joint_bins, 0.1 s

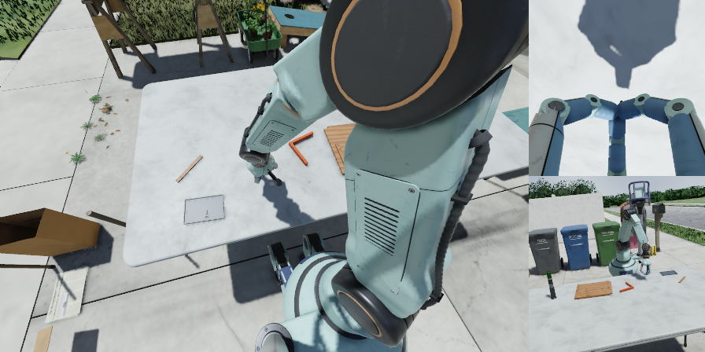R joints -23 16 128 -45 23 -21, 372 118 52, 23 -12 -97, 9 99 -11, 0, tips 0 -7 132, 7 5 133, -7 4 132. Torso joints 180. Base. Head -14 62. Camera 41 195 650, 46 -11 -88, -24 -97 0

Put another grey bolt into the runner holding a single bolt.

135 127 128 132 128 124 0 128 128 128 128 128 128 128 128 128 128 128 128 128 128 128
